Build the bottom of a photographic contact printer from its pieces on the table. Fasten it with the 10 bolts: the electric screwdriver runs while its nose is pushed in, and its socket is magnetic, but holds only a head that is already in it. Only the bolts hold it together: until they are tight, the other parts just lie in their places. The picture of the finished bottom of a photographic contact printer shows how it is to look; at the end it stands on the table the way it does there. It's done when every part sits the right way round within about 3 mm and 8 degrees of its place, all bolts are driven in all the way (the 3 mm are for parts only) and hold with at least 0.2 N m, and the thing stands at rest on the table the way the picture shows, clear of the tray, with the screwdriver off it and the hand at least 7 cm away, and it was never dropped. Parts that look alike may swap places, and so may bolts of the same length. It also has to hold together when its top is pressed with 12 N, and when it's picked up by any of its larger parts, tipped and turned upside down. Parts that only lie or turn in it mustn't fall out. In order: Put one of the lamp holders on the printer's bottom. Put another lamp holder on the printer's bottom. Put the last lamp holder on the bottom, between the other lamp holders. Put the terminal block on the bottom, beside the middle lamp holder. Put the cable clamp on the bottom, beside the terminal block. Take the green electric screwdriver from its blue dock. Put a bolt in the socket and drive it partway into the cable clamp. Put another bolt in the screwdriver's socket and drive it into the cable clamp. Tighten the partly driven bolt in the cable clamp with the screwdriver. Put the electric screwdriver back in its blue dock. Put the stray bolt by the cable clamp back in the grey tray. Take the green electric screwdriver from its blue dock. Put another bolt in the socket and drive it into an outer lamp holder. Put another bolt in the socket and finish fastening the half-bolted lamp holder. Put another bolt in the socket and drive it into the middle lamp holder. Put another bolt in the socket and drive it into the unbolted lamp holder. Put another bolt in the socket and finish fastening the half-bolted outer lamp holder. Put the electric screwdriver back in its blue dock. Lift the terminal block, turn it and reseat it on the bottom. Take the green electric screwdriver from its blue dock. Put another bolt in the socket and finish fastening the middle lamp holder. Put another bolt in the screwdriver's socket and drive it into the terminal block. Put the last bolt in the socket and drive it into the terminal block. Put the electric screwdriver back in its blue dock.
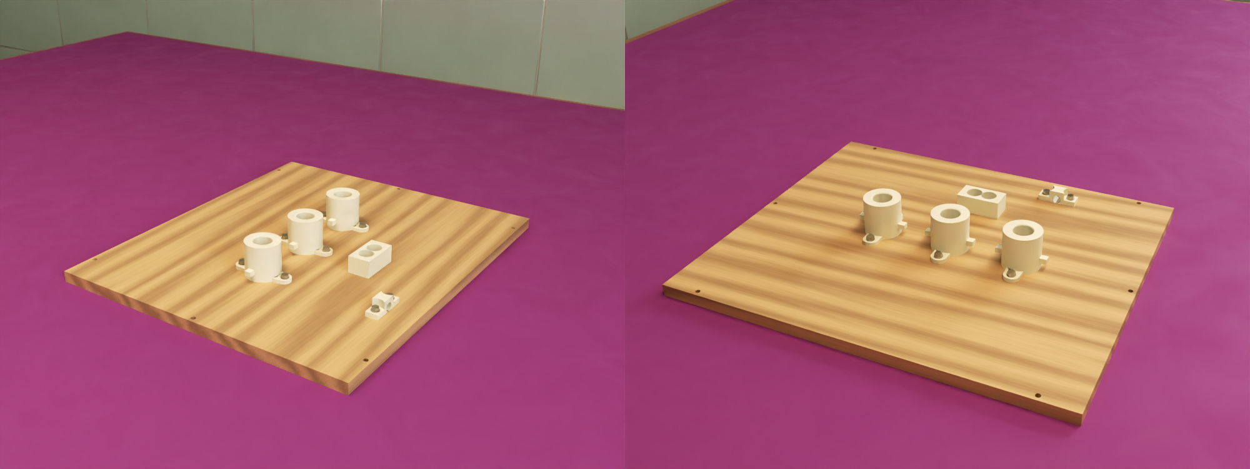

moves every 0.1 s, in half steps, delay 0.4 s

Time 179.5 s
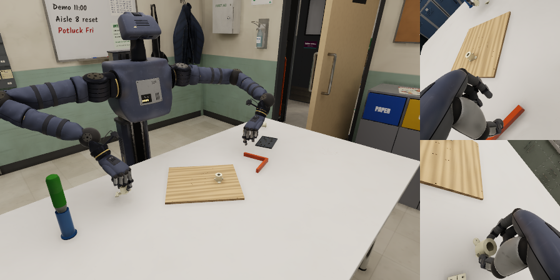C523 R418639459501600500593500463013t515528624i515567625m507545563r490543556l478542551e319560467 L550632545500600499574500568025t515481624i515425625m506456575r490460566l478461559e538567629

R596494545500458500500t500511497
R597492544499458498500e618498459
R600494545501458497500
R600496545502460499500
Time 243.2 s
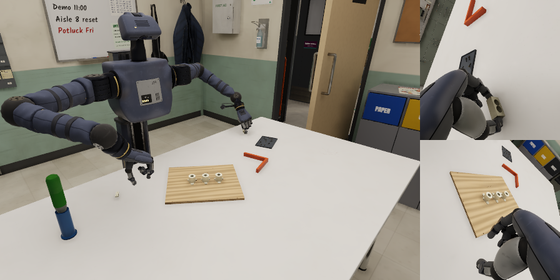C523 R438620442500600500573500568025t515519624i515574625m507544574r490540566l479539560e349560447 L557651628527596505483500598019t515478624i515432625m507457572r490460564l479461558e481564680

L500474500m500500497l500499498
L500476500m500500497r500499498l500499498
L500484500
L502492499m500499498l500499499
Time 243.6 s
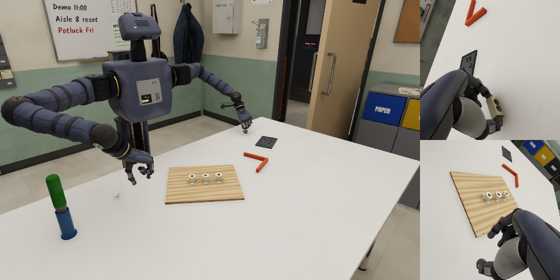C523 R438620442500600500573500568025t515519624i515574625m507544574r490540566l479539560e349560447 L557650628527596505483500598018t515477624i515431625m507457568r490460560l479461555e481564680

Lr499499499l500499499
Lm500499499
Lr500499499l500499499
Lr500498499
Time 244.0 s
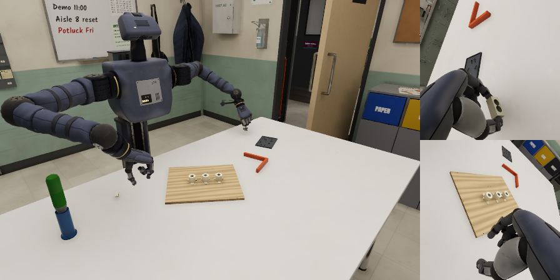C523 R438620442500600500573500568025t515519624i515574625m507544574r490540566l479539560e349560447 L557645628527596505483500598018t515477624i515432625m507457564r490459557l479460552e480562680

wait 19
Lt502488497
R504498503 L501498497501500502500
R514496509501498497500 L503494485502498504500
R528492519504496495500 L508490467504494507500
R546488532505496493500 L513484446508490512500t500488498
